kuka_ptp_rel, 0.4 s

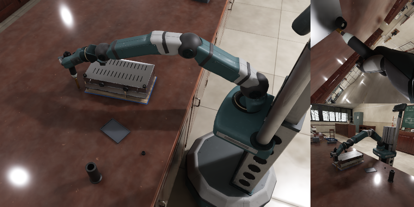R joints -23 53 55 -2 -91, 867 309 178, 95 -25 -20, 22 96 -17, 0, tips 36 65 101, 20 36 72, 5 35 70. Torso joints 428. Base. Camera 13 847 944, 34 -53 -78, -84 -53 -1

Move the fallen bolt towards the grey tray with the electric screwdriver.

PTP_REL {A1 -2.45, A2 -1.30, A3 2.48, A4 -1.31, A5 0.01}
